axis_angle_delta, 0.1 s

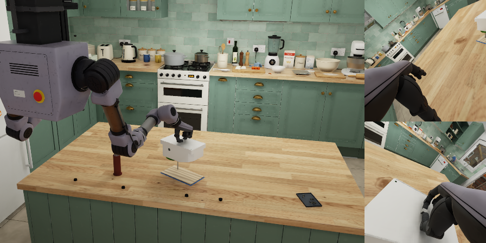R 593 -319 196, 6 -2 -100, 87 -48 7, 0, tips 15 36 108, 21 53 110, 5 45 63, -12 43 55, -28 40 51. L 499 299 313, 0 0 -100, -97 26 0, 96, tips 15 12 123, 26 -105 124, 5 -106 125, -16 -106 122, -40 -102 103. Base. Camera -971 -924 901, 88 34 -33, 37 -93 1

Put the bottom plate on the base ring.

right position: 0.1 -0.3 0.1; rotation: -0.59 -0.80 0.07 0.1; thumb: 0.2 1.0 -0.5; index: -0.1 -0.9 -0.6; middle: 0.0 -0.1 0.1; ring: 0.0 0.0 0.0; little: 0.0 -0.1 0.0
left position: 0.0 0.0 0.0
